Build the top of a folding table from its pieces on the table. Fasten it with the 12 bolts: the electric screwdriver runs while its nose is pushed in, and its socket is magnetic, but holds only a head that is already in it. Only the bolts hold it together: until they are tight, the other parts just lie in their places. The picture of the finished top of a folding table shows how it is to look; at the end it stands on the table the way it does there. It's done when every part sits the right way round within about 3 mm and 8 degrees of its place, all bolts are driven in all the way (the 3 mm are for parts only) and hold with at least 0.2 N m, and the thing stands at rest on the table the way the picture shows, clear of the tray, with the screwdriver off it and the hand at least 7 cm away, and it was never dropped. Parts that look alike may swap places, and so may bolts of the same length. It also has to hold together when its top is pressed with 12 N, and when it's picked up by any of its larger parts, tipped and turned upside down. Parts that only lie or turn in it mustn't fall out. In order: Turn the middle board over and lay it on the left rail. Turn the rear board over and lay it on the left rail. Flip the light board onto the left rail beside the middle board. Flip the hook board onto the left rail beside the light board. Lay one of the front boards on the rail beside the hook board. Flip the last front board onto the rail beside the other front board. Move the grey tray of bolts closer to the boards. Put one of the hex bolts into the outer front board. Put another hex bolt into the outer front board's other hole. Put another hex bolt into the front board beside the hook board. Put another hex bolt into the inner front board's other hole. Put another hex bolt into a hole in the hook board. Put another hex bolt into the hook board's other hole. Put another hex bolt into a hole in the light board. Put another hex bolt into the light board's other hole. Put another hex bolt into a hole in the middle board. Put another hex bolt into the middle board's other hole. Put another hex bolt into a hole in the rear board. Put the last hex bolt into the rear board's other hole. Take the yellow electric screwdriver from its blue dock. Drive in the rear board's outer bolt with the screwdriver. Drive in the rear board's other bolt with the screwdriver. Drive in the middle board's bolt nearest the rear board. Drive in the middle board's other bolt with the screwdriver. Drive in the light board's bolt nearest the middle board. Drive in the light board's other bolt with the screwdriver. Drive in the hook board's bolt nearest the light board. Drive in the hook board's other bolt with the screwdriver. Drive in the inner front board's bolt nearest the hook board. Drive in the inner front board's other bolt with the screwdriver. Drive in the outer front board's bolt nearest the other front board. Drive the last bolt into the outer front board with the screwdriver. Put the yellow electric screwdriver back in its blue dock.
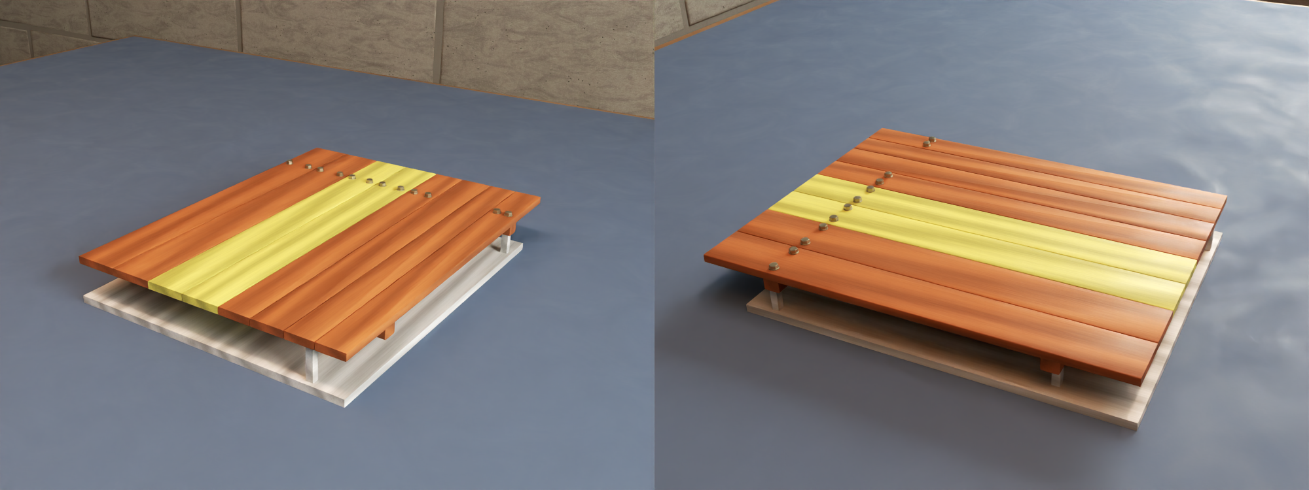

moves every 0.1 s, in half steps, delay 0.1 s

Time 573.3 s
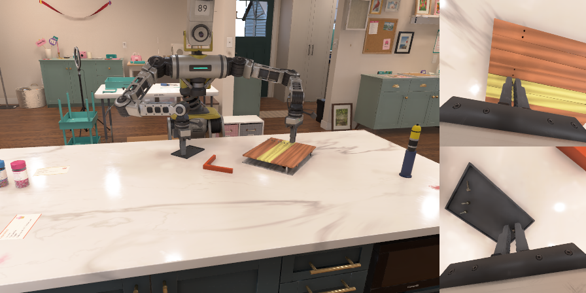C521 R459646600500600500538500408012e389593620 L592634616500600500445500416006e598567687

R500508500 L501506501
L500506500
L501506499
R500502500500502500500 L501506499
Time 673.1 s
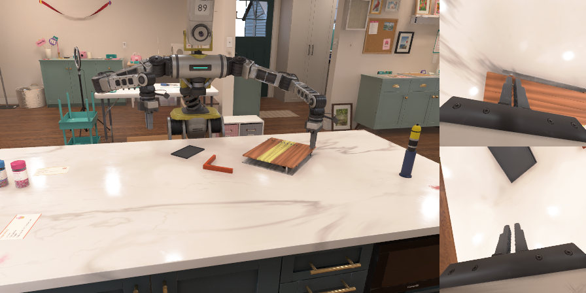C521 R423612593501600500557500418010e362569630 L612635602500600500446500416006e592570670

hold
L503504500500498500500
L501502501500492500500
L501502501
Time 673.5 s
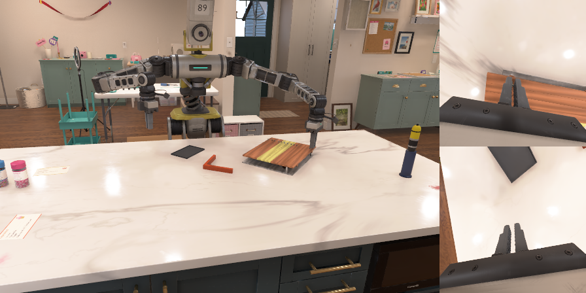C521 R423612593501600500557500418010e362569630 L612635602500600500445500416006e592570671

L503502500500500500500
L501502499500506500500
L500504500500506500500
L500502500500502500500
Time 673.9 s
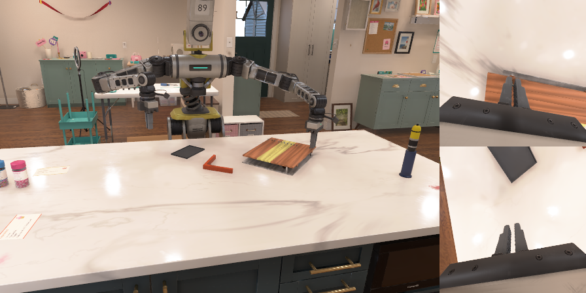C521 R423612593501600500557500418010e362569630 L613635602500600500444500417006e592570671

L499502499500494500500
hold
L500502500
L501502499500504500500
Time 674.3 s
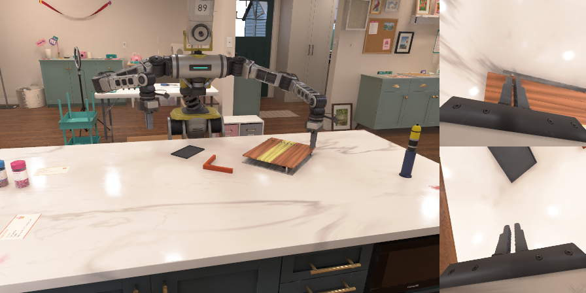C521 R423612593501600500557500418010e362569630 L613635602500600500446500416006e592570671

L500502497500508500500
L500502497500504500500
L499502499500496500500
L499502499500492500500
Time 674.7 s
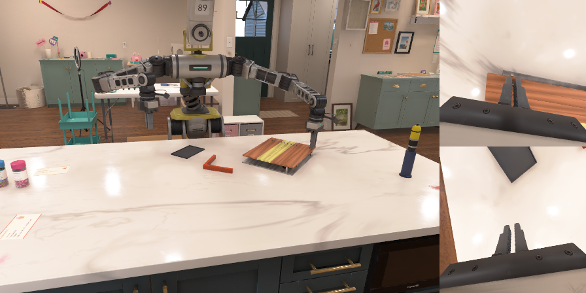C521 R423612593501600500557500418010e362569630 L613635602500600500445500417006e592570670

hold
L499502499500502500500
L497502500500508500500
hold
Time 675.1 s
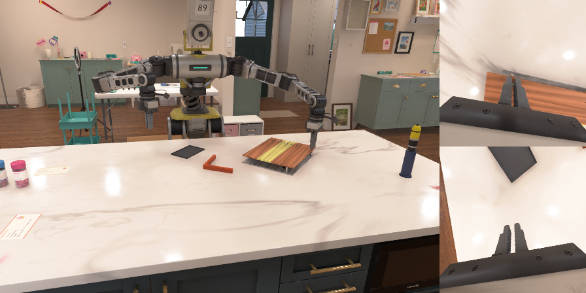C521 R423612593501600500557500418010e362569630 L612635602500600500445500416006e592570670

L499504501500498500500
L500502503500492500500
L503502503
L503502503500502500500
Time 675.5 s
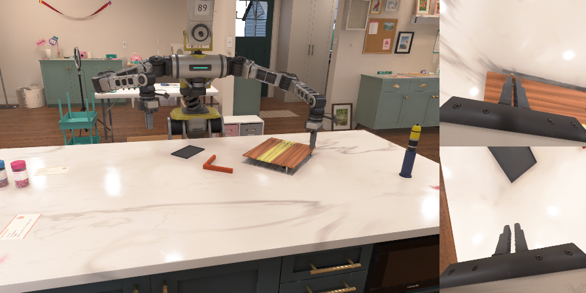C521 R423612593501600500557500418010e362569630 L612635602500600500446500416006e592570671

L504504502500506500500
L503502500500506500500
L503502500500500500500
L503502497500494500500
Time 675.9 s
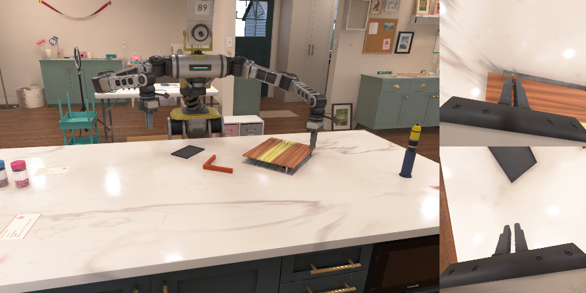C521 R423612593501600500557500418010e362569630 L613635602500600500444500417006e592570671

L502502496500492500500
L500502497500498500500
L499502496500506500500
L499502496500508500500
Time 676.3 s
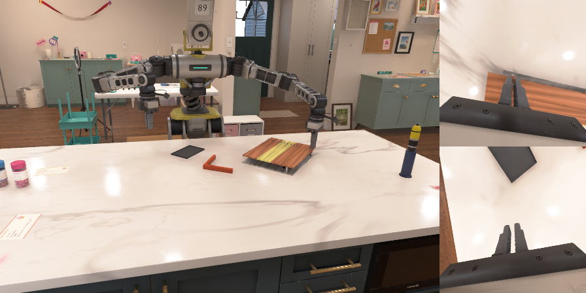C521 R423612593501600500557500418010e362569630 L613635602500600500446500416006e592570670

L497502494499502499500
L497502497499494499500
L496502498500494500500
L497502500
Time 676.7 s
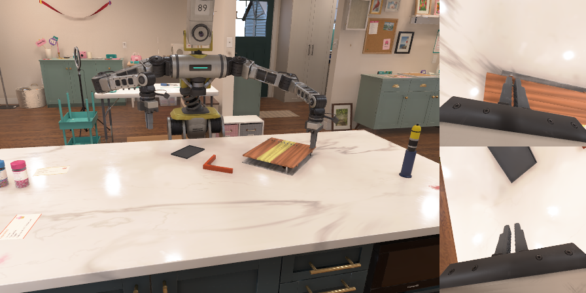C521 R423612593501600500557500418010e362569630 L613635601500600500446500416006e592570670

L497502503500504500500
L497502503500506500500
L499502501500504500500
hold
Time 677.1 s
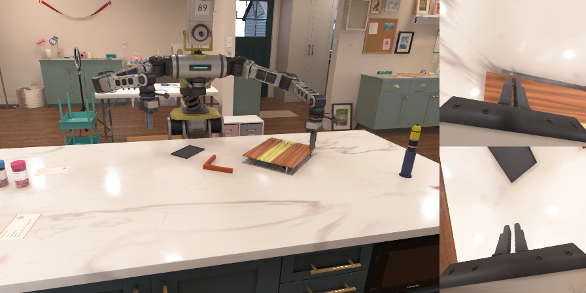C521 R423612593501600500557500418010e362569630 L612635602500600500444500417006e592570671

hold
hold
hold
hold
hold
